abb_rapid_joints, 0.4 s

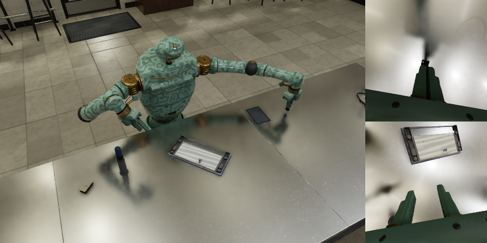R joints 94 68 -39 110 149 -117 -42, 510 -291 253, 25 49 -84, 72 48 50, 40. L joints 92 69 -61 46 115 -117 21, 517 674 51, 0 1 -100, -12 99 1, 3. Torso joints 148. Base. Camera 1471 -488 1192, -67 29 -68, 41 91 -2
T_ROB_R: MoveAbsJ [93.9,68.0,-38.6,110.0,149.2,-117.2,-42.0], vmax, fine, tool0;
T_ROB_R: g_MoveTo 40.3;
T_ROB_L: MoveAbsJ [92.1,68.9,-60.6,45.8,115.2,-117.5,20.8], vmax, fine, tool0;
T_ROB_L: g_MoveTo 2.9;
Set_torso [148.0];
Set_base [0.0,0.0,0.0];

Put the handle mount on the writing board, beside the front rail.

T_ROB_R: MoveAbsJ [93.6,68.0,-38.5,110.0,149.0,-117.0,-42.2], vmax, fine, tool0;
T_ROB_L: MoveAbsJ [96.7,62.4,-64.0,50.1,117.4,-121.5,46.9], vmax, fine, tool0;
T_ROB_L: g_MoveTo 0.0;
Set_base [0.0,0.2,0.0];
